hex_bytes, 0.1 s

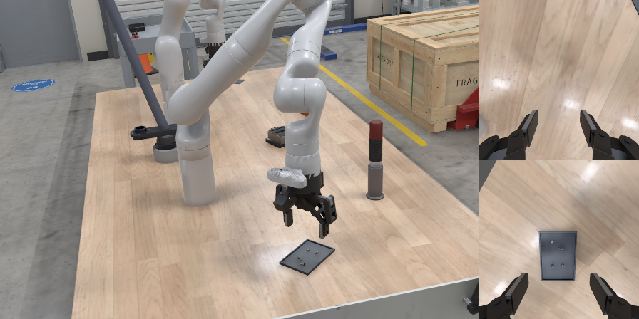R 91 671 1086, 0 100 0, -77 0 64, 85. L -134 644 2253, 1 100 -1, 88 0 48, 62. Camera 753, -4 41 91, 100 9 0

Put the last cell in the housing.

80080080080080080000291F7E1810800800800463
